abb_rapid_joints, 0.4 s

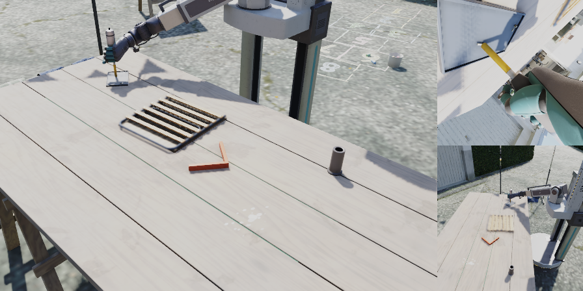R joints 45 63 82 96 -38 149, 619 -403 106, 74 -65 -14, 59 74 -31, 0, tips 36 65 102, 19 31 73, 6 28 74, -8 26 69, -21 27 69. Torso joints 691. Base. Camera 1573 1208 853, -61 -56 -56, -68 73 1
MoveAbsJ [44.6,63.4,81.5,95.7,-37.6,148.7], vmax, fine, tool0;
g_MoveTo 0.0;
Set_thumb [36.2,65.3,101.6];
Set_index [19.1,31.4,73.5];
Set_middle [5.5,28.4,74.1];
Set_ring [-8.3,25.7,69.2];
Set_little [-20.8,27.2,69.2];
Set_torso [691.1];
Set_base [0.0,0.0,0.0];

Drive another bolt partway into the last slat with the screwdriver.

MoveAbsJ [49.1,65.4,123.5,84.6,-57.3,151.4], vmax, fine, tool0;
Set_thumb [35.1,69.3,99.5];
Set_index [19.3,30.4,65.6];
Set_middle [5.5,28.1,72.9];
Set_ring [-8.6,28.7,53.3];
Set_little [-17.6,28.4,47.4];
